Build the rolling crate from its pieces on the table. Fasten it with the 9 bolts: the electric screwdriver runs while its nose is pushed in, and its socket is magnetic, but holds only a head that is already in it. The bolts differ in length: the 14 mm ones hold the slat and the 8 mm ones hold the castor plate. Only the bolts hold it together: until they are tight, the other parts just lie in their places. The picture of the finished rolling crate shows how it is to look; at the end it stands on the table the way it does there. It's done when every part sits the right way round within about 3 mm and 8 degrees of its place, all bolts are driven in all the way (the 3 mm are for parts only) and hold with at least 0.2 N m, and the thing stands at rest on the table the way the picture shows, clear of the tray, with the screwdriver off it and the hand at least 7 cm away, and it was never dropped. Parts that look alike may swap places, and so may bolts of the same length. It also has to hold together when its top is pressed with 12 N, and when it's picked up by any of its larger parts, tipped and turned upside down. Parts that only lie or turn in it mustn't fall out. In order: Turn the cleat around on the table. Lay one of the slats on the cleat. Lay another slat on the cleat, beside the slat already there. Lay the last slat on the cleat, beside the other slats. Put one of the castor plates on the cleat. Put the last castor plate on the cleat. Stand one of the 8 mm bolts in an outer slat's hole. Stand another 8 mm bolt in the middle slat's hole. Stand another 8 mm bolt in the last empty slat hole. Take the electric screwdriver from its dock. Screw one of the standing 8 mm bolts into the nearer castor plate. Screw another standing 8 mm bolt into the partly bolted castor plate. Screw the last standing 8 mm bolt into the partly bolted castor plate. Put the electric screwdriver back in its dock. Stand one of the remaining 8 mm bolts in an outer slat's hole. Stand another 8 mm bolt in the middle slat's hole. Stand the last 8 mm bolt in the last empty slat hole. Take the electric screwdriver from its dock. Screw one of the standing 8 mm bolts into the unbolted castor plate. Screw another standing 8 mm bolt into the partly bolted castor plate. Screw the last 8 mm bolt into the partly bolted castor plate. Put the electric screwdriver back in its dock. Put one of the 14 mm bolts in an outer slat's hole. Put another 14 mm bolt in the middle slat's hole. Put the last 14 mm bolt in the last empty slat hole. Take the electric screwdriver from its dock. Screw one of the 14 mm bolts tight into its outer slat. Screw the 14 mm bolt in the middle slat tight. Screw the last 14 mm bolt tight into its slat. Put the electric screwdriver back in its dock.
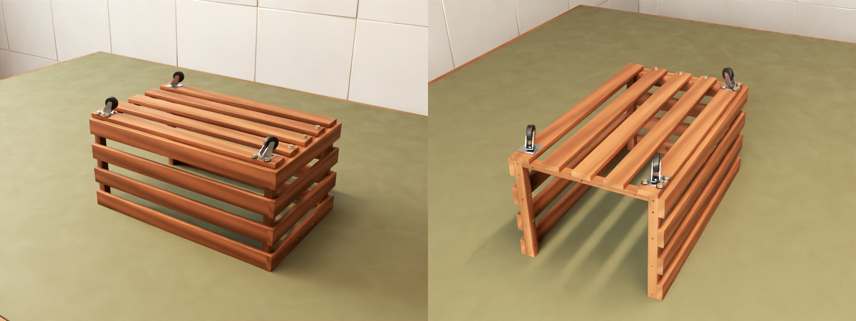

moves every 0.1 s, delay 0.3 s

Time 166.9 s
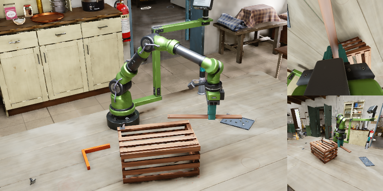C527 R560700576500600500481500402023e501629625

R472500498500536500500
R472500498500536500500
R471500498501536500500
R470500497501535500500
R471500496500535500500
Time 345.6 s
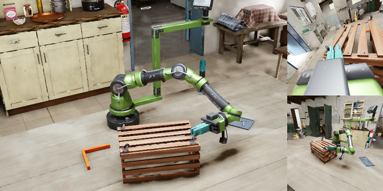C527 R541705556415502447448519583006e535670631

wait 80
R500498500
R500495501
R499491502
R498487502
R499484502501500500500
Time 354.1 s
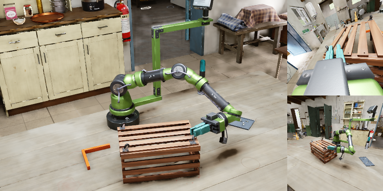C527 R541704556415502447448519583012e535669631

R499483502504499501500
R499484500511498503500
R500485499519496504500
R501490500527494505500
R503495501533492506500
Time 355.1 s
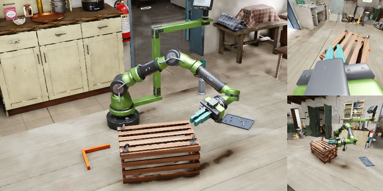C527 R542694557423526442437463568012e527650634

R516514518532482502500
R518517522531480501500
R520518525530478500500
R522519530530476498500e485487494
R524519534529475497500
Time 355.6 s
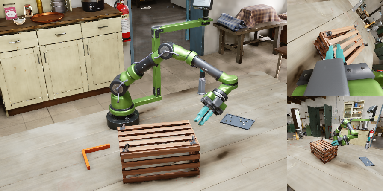C527 R549700565438557447428432511012e519642632

R526519537527473495500
R527519539525473494500
R528518540523473493500
R528517540520473492500
R527518540518474490500
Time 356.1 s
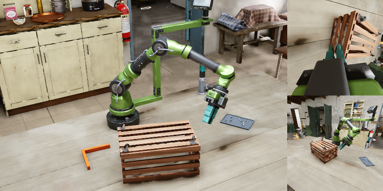C527 R562710583464585462437448442012e513636630

R527519540516475489500
R528518541514475489500
R528517542513474488504
R526518543511474486500
R524518542509475485500
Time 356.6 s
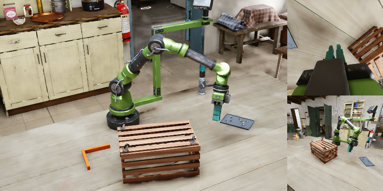C527 R576720605493598484471482406012e509634627

R523518542508476485500
R522517541506477484500
R519514538504479484497
R516512532503482486500
R512508523503487490500
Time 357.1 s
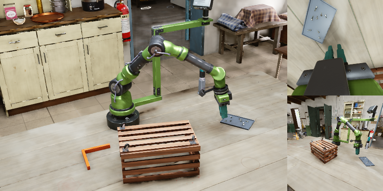C527 R590730629522597505517502401016e510636623

R507504515502492493500
R503502507500496496500
R501501502
hold
hold
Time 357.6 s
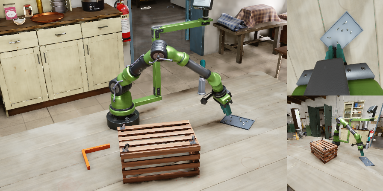C527 R597734642538591518542500409013e511639620

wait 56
R500501500
R500506500
R500512500500501500500
R501517500500502500500
R501518500500502500500
R501516500
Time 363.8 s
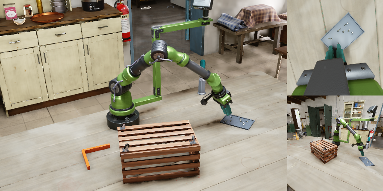C527 R597736642538591517542500409013e512640620

R500512500500501500500
R500508500
R500505501
hold
R500503500500500500496
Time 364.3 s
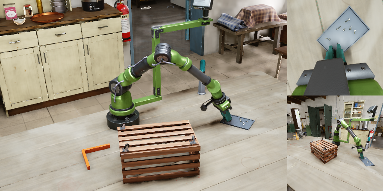C527 R597744642539591516539500408013e516643621

hold
hold
R500503500500500500505
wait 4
R500503499500500500515
hold
R498503503501500501478
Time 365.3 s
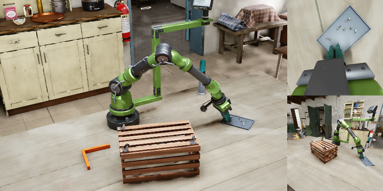C527 R597744643539591517540500408008e516643621

hold
hold
hold
hold
hold
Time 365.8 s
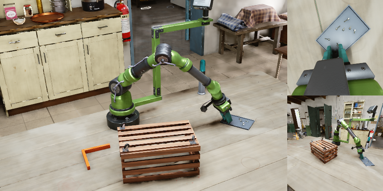C527 R597744642539591516539500408011e516643620

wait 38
R500502501
R500501501
R500499501
R501495501
R501491500
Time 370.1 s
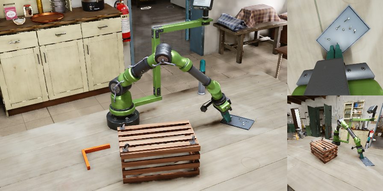C527 R597744642538591517539500408006e516643620

R500489499500502500500
R497487496500505500500
R494485489499513500500
R491485482499521500500
R487485475500529500500
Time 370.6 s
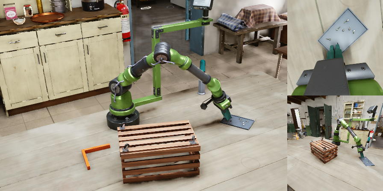C527 R597740642539591516536501407006e514640621

R483485470500535500500
R482484470500539499500
R483484471499539498500e489485534
R482484471497538496500e490489529
R482485471495537494500e490491524
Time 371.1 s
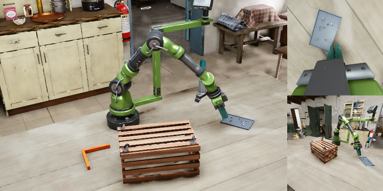C527 R589732628542591492481500402006e506629636

R483485472493534492500e493494520
R484486473491532491500
R484485474489533491500
R482485473487534492500e504502498
R481484472485534493500e510506493
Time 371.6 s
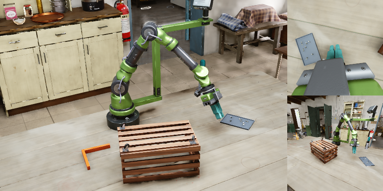C527 R580723613536582456424498435006e501625648

R480484472484534495500e515509490
R479483474484534497500e519513488
R477483475484534499500e522516485
R475483476484534502500e524520485
R474484477484534504500e525523486
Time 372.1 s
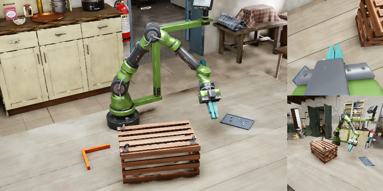C527 R570714598505562422400499493006e507628645

R473484478485533506500
R473484478485531508500e525526496
R474482478485526509500e520523495
R474480476484519511500
R475481472483511513500
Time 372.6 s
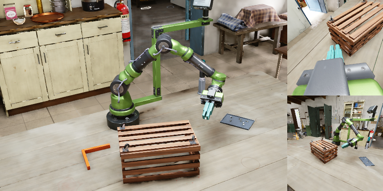C527 R556705585451536421415500552006e520640639

R477484468483505515500
R479492469485502514500
R484501474488500512500
R489508484492499508500
R494511492496500504500
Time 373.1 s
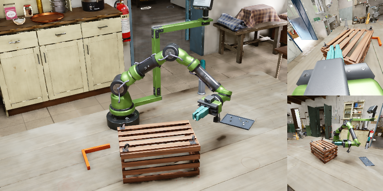C527 R543697570432499427427501568006e527649638

R498509497
R500506499500500500500
R500503500
R500502500
hold
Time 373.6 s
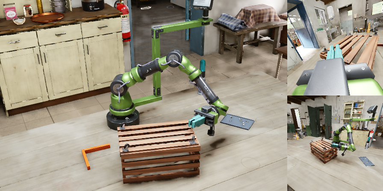C527 R540701565433488427427501568006e530655636

hold
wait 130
R500501500
R500503500
R500505500
R501505500
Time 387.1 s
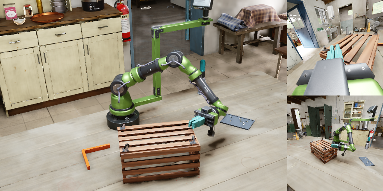C527 R540701565433488427427501568006e530655635

R501505500
R500504501
R499504501
hold
hold
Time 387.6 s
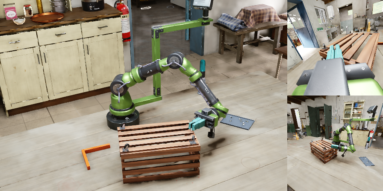C527 R541704565433488427427501568006e531657635

hold
hold
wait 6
R500501500
R499500500
R499499500
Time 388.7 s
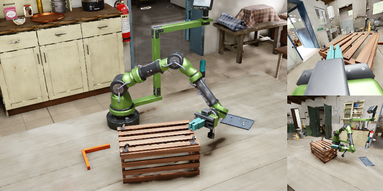C527 R540704565433487427426501568006e531657635

R500500500
R500502500
R500503500
R500503500
hold
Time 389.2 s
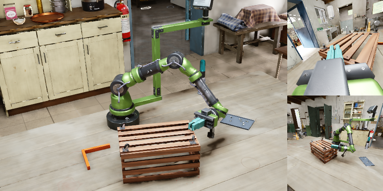C527 R540704565433488427427501568006e531657635

hold
hold
hold
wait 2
R500502500
R500501500
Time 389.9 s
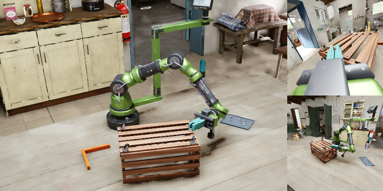C527 R540704565432487427427501568006e531657635

R500498500
R500494500
R500493500
R500494500
hold
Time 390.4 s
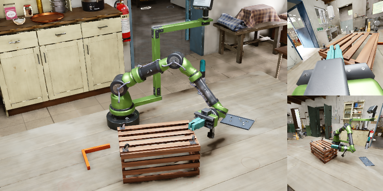C527 R540703565433488427427501568006e530656635

hold
hold
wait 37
R500502501
R500504501e500502496
R500505500
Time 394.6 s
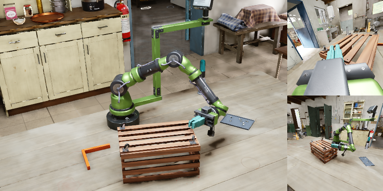C527 R540701565433488427427501568006e530655636

R500504499
R501504500
R501504500
hold
R500502500
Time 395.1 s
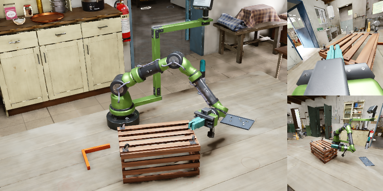C527 R540704565433488427427501568006e530656634

hold
R500503500
hold
hold
hold
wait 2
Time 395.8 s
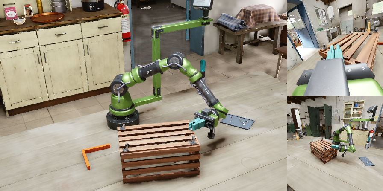C527 R541704565432487427427501568006e531657635

R500502500
R500501499
R499500499
R499498500
hold
R500501500
R500503500
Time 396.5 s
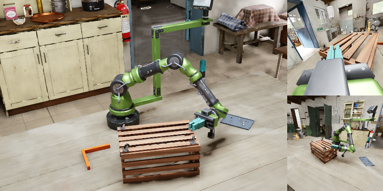C527 R540704565433488427427501568006e530656634

R500503500
hold
hold
R500500500
hold
